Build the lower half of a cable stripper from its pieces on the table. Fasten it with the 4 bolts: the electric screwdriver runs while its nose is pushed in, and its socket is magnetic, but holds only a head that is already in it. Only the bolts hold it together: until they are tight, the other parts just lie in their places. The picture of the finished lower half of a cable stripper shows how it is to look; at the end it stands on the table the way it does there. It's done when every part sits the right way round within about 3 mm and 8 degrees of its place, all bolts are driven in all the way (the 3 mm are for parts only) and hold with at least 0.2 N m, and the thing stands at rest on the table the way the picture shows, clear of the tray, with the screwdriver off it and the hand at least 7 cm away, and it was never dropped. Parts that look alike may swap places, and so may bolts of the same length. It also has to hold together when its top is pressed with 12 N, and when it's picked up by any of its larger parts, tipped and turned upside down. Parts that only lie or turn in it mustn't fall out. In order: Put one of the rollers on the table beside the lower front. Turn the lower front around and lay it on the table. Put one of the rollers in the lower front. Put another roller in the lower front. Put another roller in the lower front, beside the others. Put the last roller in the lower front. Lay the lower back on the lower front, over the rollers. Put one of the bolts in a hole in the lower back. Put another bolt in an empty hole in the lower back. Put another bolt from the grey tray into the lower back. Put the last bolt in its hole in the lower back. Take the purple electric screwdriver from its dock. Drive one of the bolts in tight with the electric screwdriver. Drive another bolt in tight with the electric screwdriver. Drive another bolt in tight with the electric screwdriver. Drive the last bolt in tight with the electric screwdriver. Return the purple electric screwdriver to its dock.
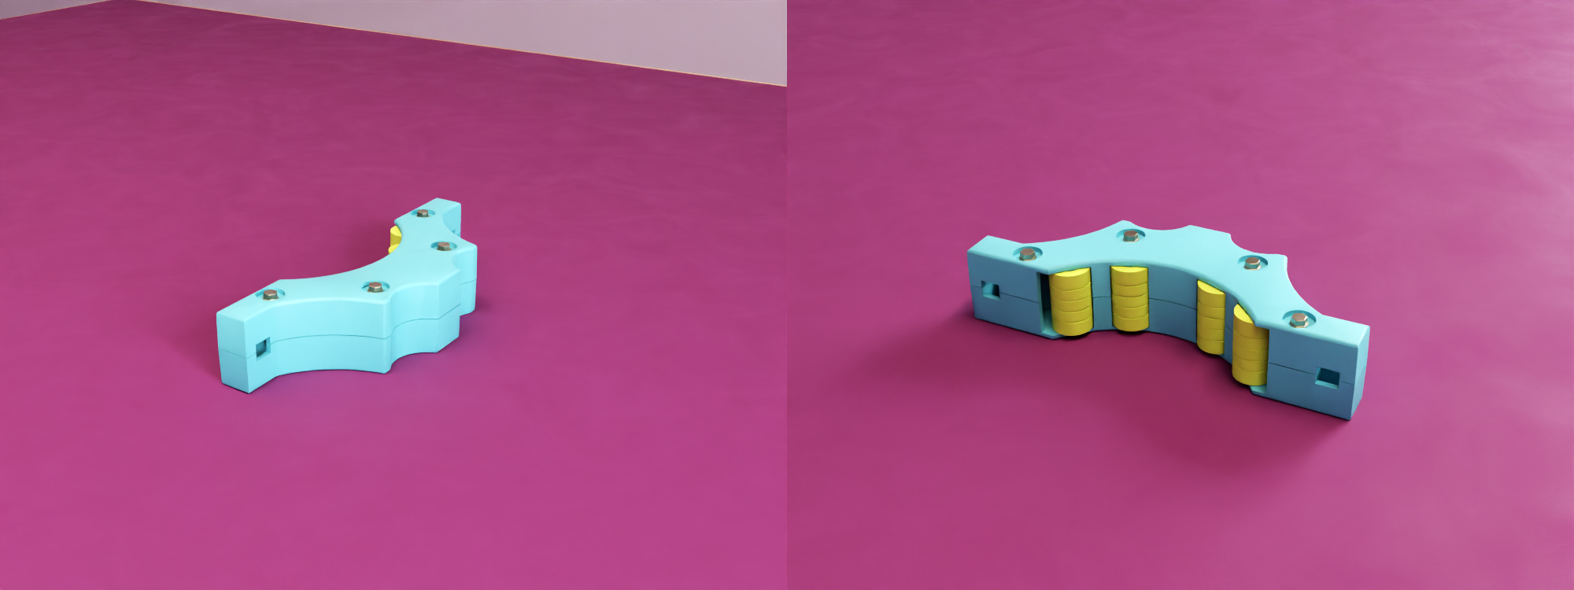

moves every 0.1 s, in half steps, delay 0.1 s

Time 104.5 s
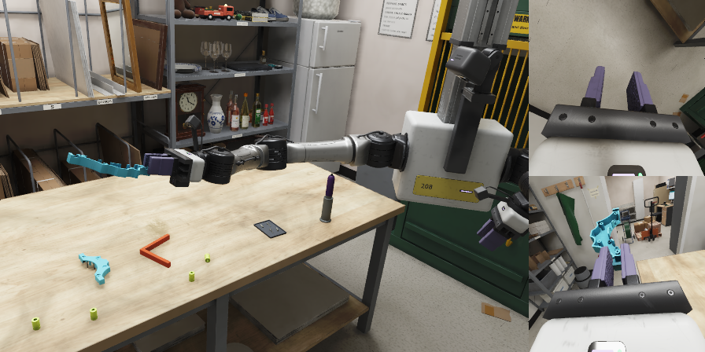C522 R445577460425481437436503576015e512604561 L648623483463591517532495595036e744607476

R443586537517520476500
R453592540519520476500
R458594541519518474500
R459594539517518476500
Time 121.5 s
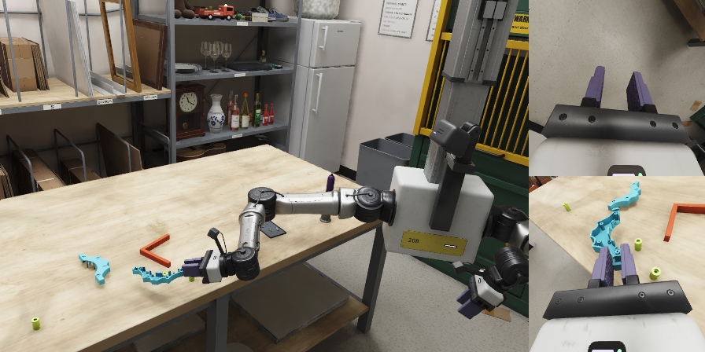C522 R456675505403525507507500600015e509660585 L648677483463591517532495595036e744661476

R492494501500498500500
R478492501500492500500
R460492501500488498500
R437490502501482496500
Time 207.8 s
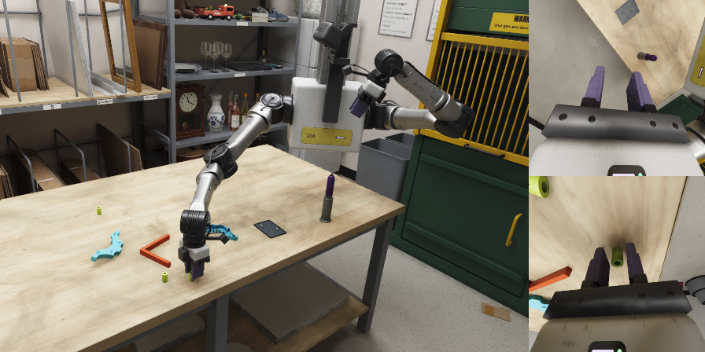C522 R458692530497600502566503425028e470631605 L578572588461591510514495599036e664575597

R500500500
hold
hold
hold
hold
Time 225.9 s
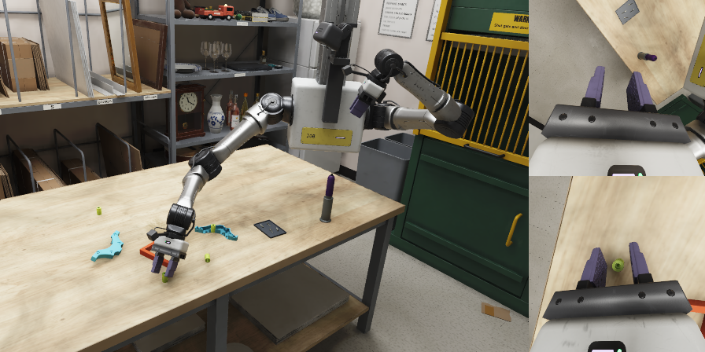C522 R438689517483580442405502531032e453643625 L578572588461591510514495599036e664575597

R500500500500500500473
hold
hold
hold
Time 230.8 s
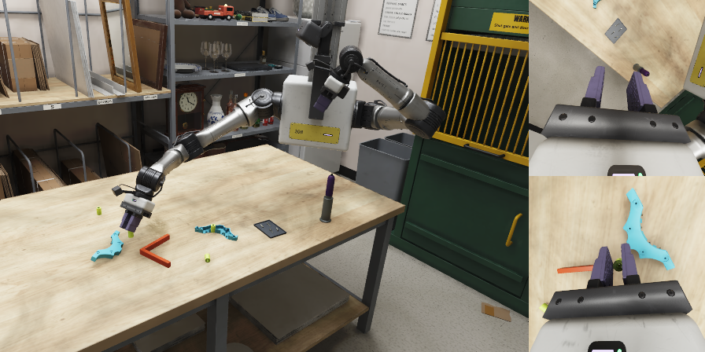C522 R401673553472580446412502548016e431638659 L551572598463591517532495595036e638575591

hold
R506500503500498500500
R515498508500494502500
R530500518499486504500
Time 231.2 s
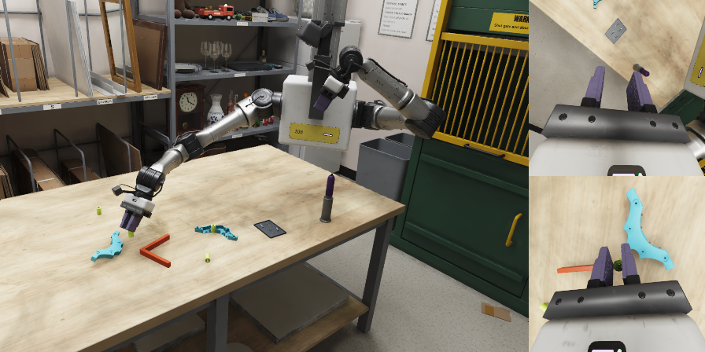C522 R401673553473580446412502547016e431638659 L551572598463591517532495595036e638575591

R551506529499478506500
R568506535499470508500
R583504541499462508500
R593502546497458510500
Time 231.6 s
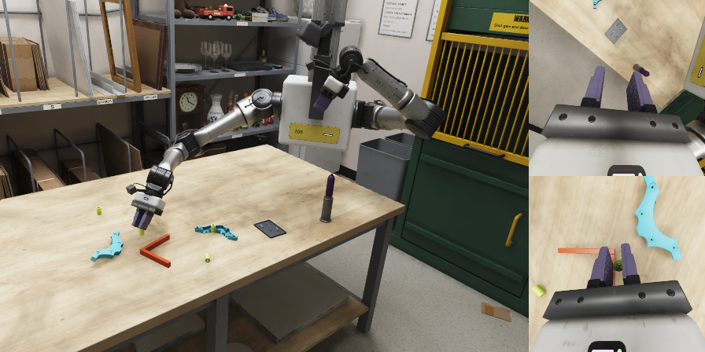C522 R412674559477578442406497533016e427639668 L551572598463591517532495595036e638575591

R595502546495458509500
R595502544495458509500
R593500544495458509500
R591500546493458507500
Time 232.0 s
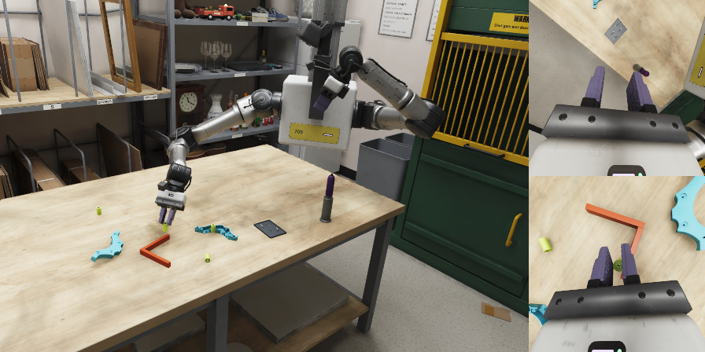C522 R432674570490575434401490503016e422638681 L551572598463591517532495595036e638575591

R588500550493458507500
R588502550493458507500
R593504548491458507500
R595506548489458507500
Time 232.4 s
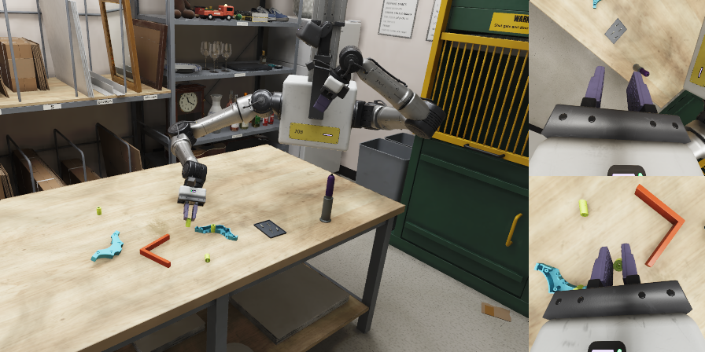C522 R452674582507571430405483474016e419635690 L551572598463591517532495595036e638575591

R592506552489458505500
R584508551492460503500e494488517
R571516541492466503500
R555522527492474503500
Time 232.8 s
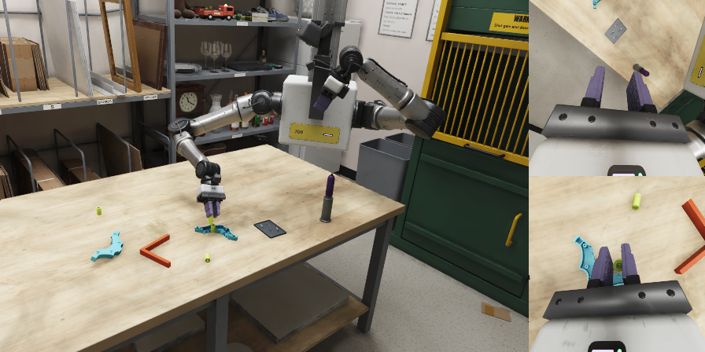C522 R471676594525567430418477448016e418633695 L551572598463591517532495595036e638575591

R538528517496484501500
R523528511498490500500
R509524505
R502516500
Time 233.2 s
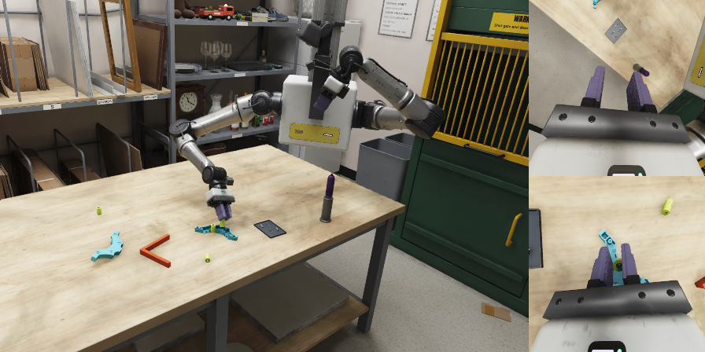C522 R480682599534564431426473438016e419636696 L551572598463591517532495595036e638575591

R500508500
hold
hold
hold
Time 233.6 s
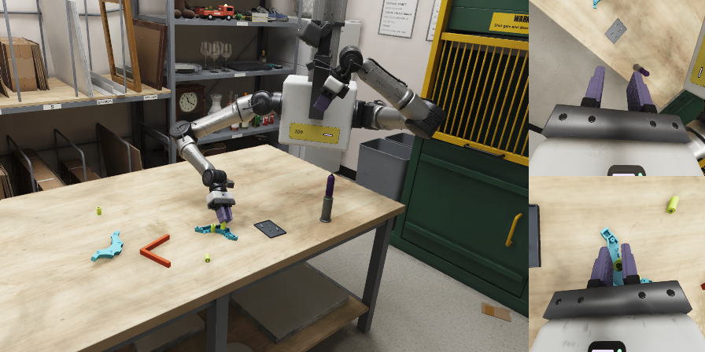C522 R480684599535564432427473438016e420637696 L551572598463591517532495595036e638575591

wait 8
R502504498
R506508497
R506512497500500502500
R504512501
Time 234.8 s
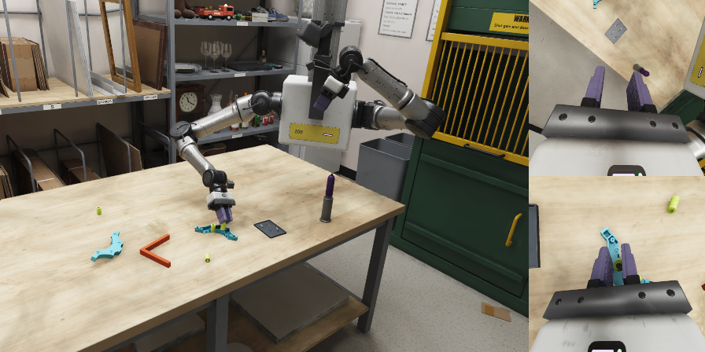C522 R481685599535564432427473438016e420638696 L551572598463591517532495595036e638575591

R502512502
R500510500
R498508498
R499504496
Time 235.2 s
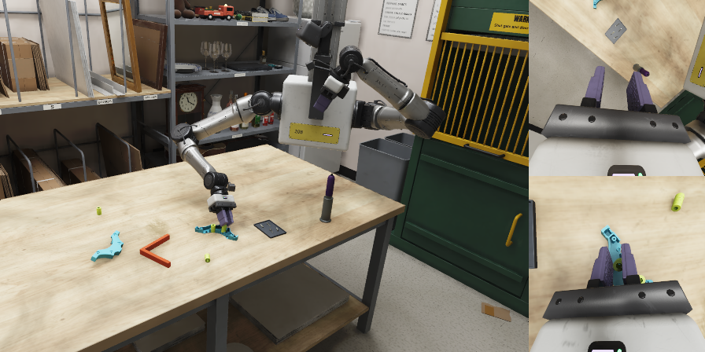C522 R481687599534564431427472438016e421640696 L551572598463591517532495595036e638575591

R499502496
R499502494
R499504494502500498500
R501500494506500497500
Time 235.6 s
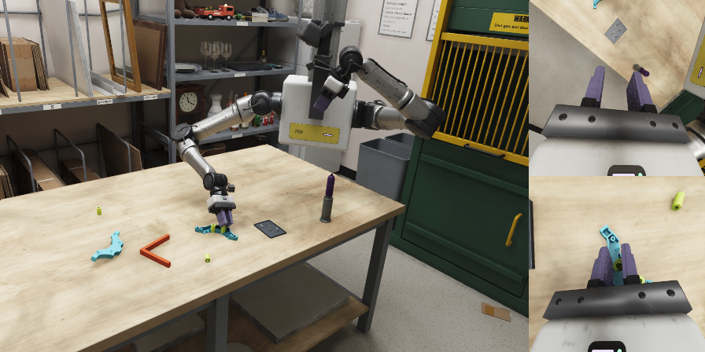C522 R481688598534564432427473438016e421640695 L551572598463591517532495595036e638575591

R499500494515500496500
R495502491521500495500e492480469
R495502489527500493500
R497502490529500494500
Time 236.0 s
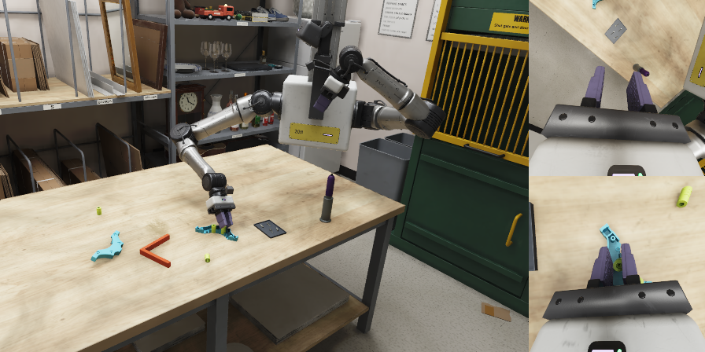C522 R481688597536570438426481435016e420638691 L551572598463591517532495595036e638575591

R499502492527500493500
R501502494525500493500
R501502496517500494500
hold
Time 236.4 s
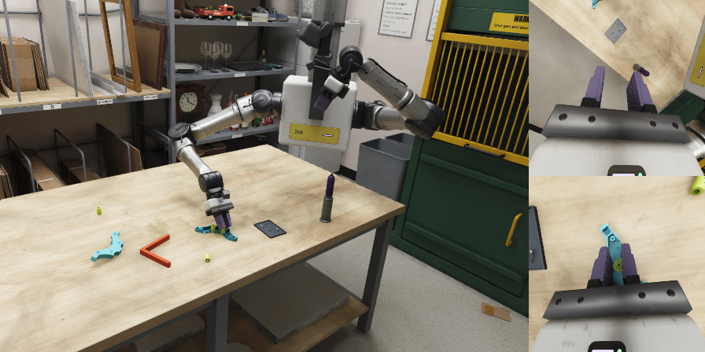C522 R480688594540579453425499433016e421636684 L551572598463591517532495595036e638575591

R500500502502500500500
hold
hold
hold
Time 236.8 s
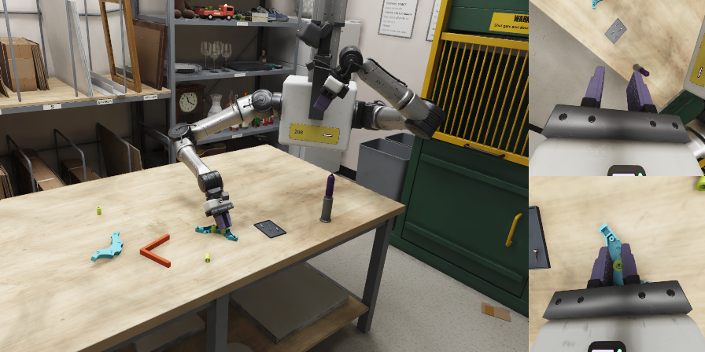C522 R480688594541580456425502433016e421636684 L551572598463591517532495595036e638575591

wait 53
R500504498
R498506498500500500514
R498504498500500500511
hold
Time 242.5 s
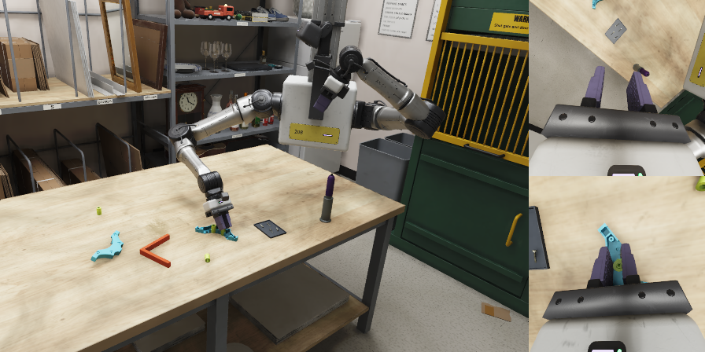C522 R480688594541580456425502433016e421637683 L551572598463591517532495595036e638575591

hold
hold
hold
R500498502
R500490502
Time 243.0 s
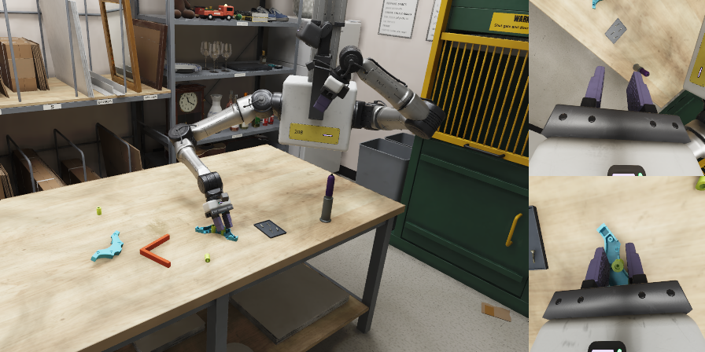C522 R480688594541580456425502433027e421637683 L551572598463591517532495595036e638575591

R498480500
R494466499500502500500
R488458500500504500500
R471456502500510500500
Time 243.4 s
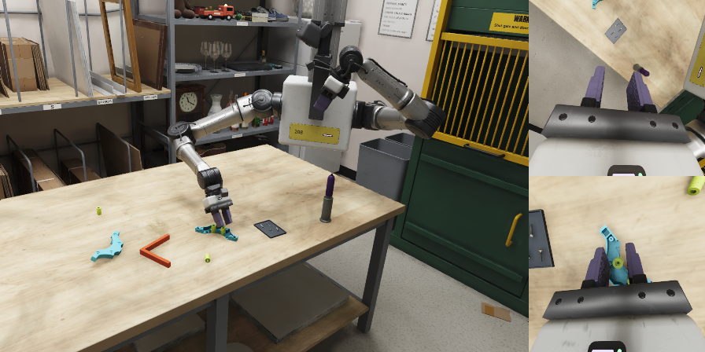C522 R479683594540580456425502434027e420635684 L551572598463591517532495595036e638575591

R451460508500518500511
R428470513500526500500
R409482517500530500500
R399494515500534500500
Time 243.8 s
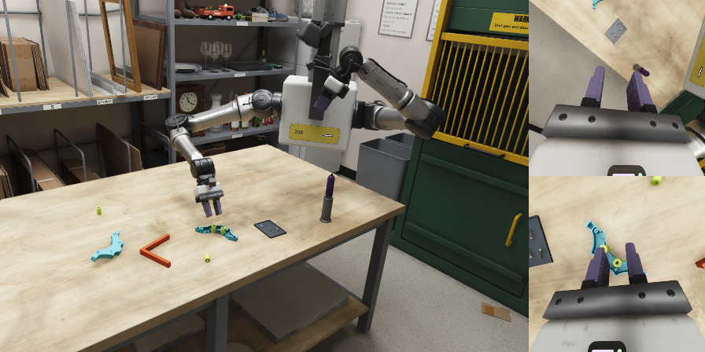C522 R467675595533580450415502447027e416627690 L551572598463591517532495595036e638575591

R395500515500536500500
R397500517500536500500
R397496519500536500500
R395496521500536500500
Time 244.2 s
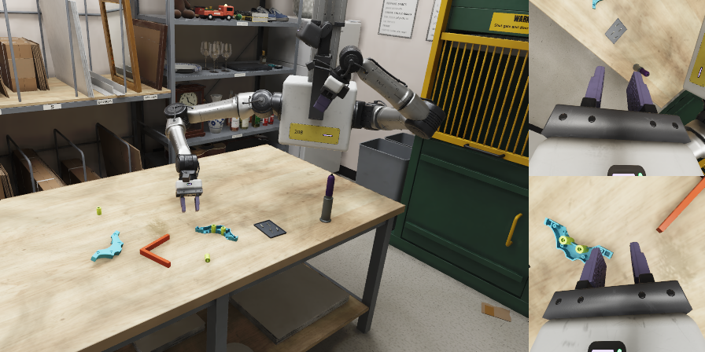C522 R445675598519580443404502471038e413618699 L551572598463591517532495595036e638575591

R393498521500536500500
R393500519500536500500
R393500519500538500500
R395500521500538502500
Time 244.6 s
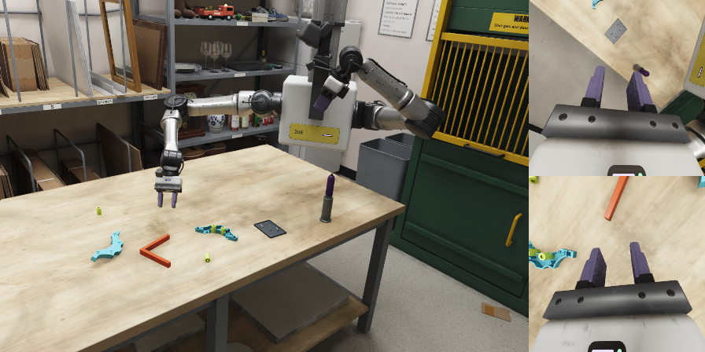C522 R421675601503580440400503498038e412610705 L551572598463591517532495595036e638575591

R394498523500536502500
R392498523500536500500
R390498524500536500500
R390498524500536500500
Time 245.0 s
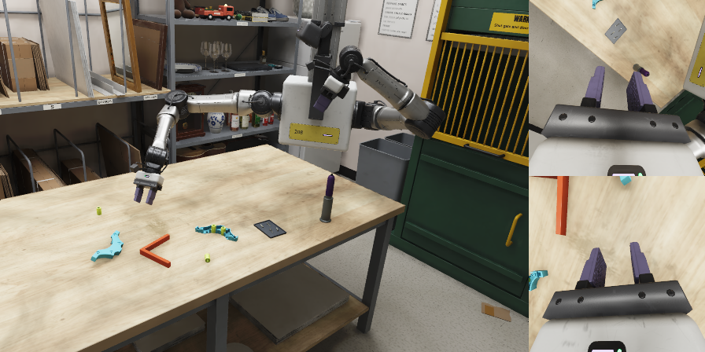C522 R398674605487580441403502525038e411606707 L551572598463591517532495595036e638575591

R392496523500536502500
R396494523500538500500
R398494523500538500500
R398496525500536502500
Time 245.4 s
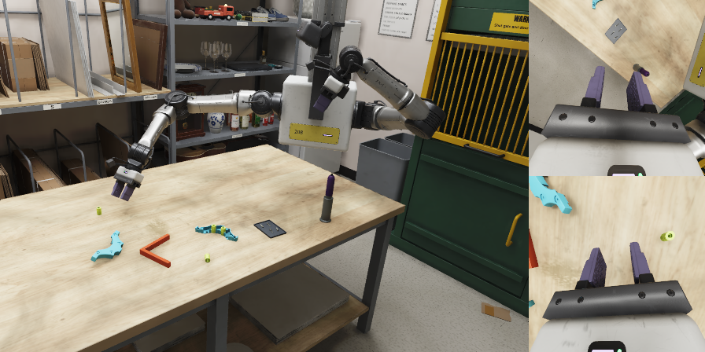C522 R374673610471580447414503551038e411607707 L551572598463591517532495595036e638575591

R404500526502534502500e501518478
R417508520500530500500
R434516514500524500500
R456526511500516500500
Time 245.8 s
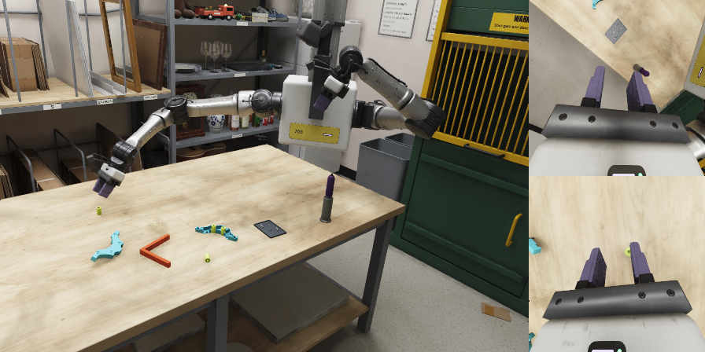C522 R354674614459580456429503570038e412611703 L551572598463591517532495595036e638575591

R475528507500510502500
R492526503
R500518498
R500508498
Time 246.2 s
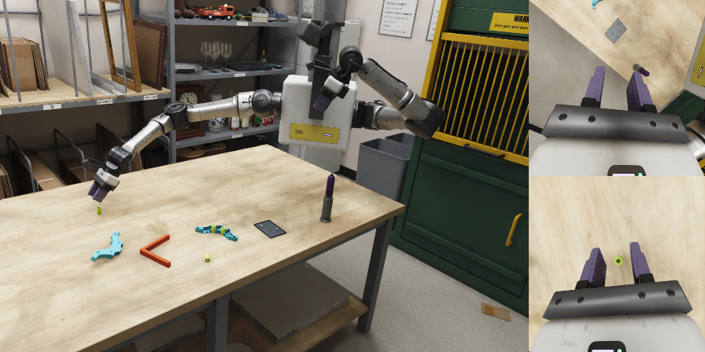C522 R349679616456580458433502574038e413616699 L551572598463591517532495595036e638575591

hold
hold
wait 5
R500502500
R500508498
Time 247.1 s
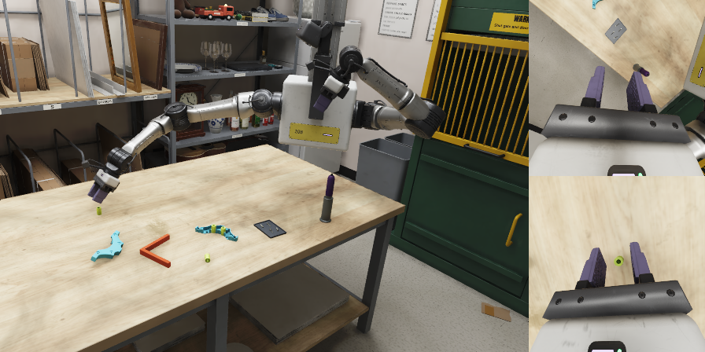C522 R349680615456580458433502574038e413617698 L551572598463591517532495595036e638575591

R500514498
R502522496
R502526496
R502528498
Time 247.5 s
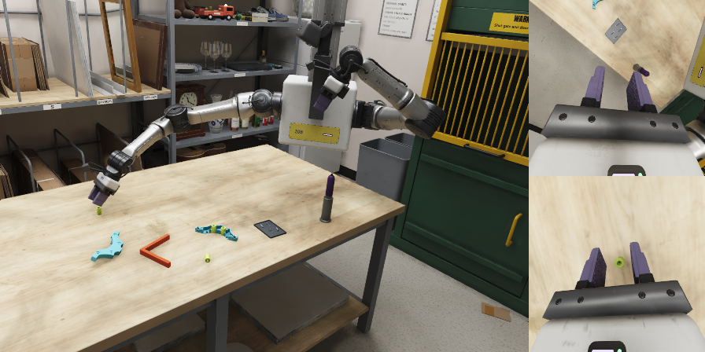C522 R349684615456580458433502574038e413619697 L551572598463591517532495595036e638575591

R502528498500500500489
R500520500
R500510500
hold
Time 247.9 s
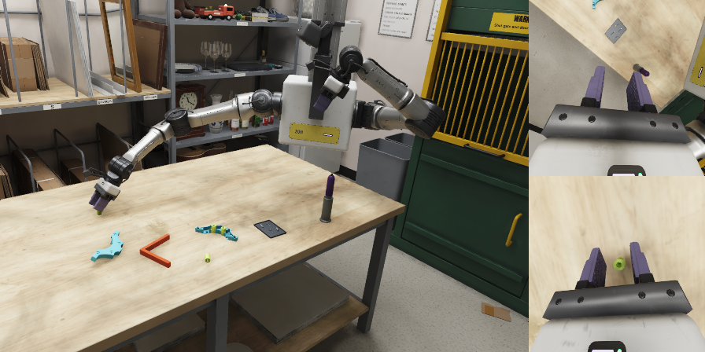C522 R349689614456580458433502574038e414623695 L551572598463591517532495595036e638575591

hold
R500500500500500500473
hold
hold
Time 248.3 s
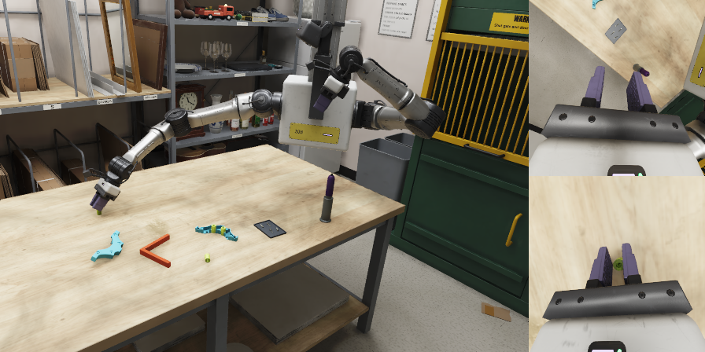C522 R349689614456580458433502574017e414623695 L551572598463591517532495595036e638575591

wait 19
R500498500
R500490498
R502480498
R504468499500498500500
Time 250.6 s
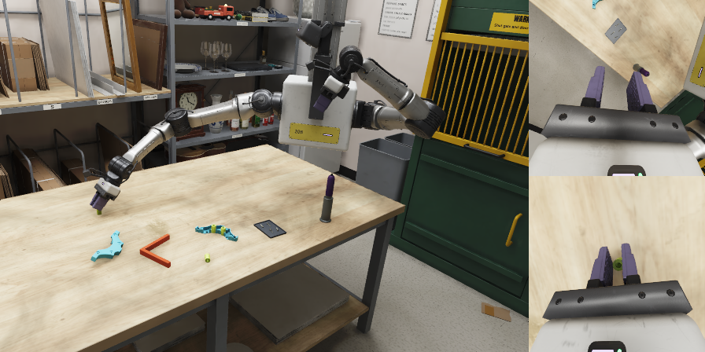C522 R349688614456580458433502574017e414622695 L551572598463591517532495595036e638575591

R510460497502494500500
R529458496502490500500
R552462490504484501500
R577474484506474503500
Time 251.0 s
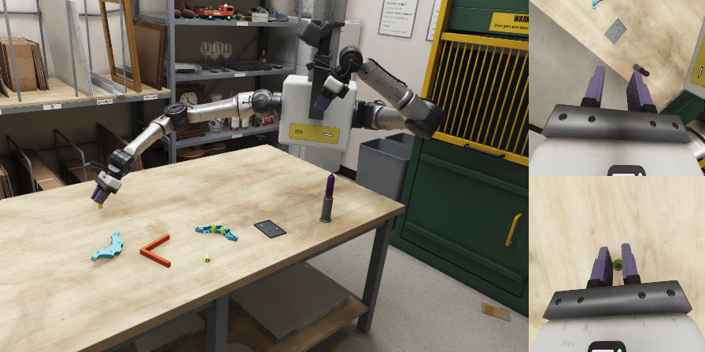C522 R353680614457580457430501572017e413616699 L551572598463591517532495595036e638575591

R596486476506468503500
R604492475506466503500
R606490477505464505500
R608488477505464505500
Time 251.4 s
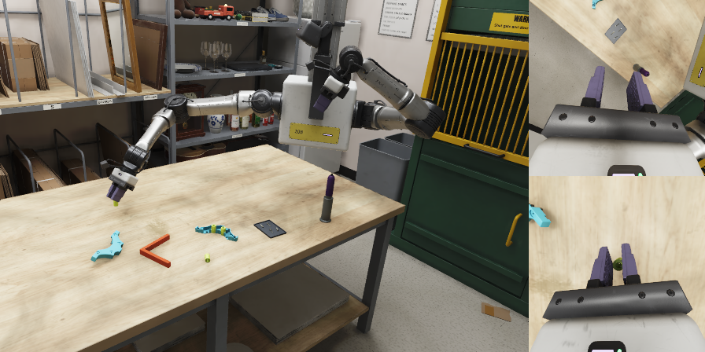C522 R372676610465581452417496555017e412609704 L551572598463591517532495595036e638575591

R610492478505464505500
R612498476505464507500
R614502476503464506500
R612504476503464506500
